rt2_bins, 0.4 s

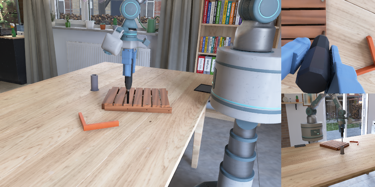R 488 272 176, 2 1 -100, -8 100 1, 29. Base. Camera 65 1122 405, 37 -87 -32, -92 -40 3

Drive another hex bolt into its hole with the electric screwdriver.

0 128 128 128 128 128 128 255 128 128 128
